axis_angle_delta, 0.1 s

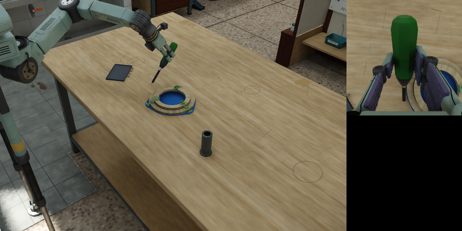R 817 -204 167, 58 3 -82, 5 -100 0, 33. Base. Camera -43 -1311 927, 49 61 -62, 78 -63 0

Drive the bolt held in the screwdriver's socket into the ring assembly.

position: -1.0 -1.8 1.7; rotation: 0.08 -0.99 0.08 12.4; gripper: 2.0
base: 0.0 0.0 0.0
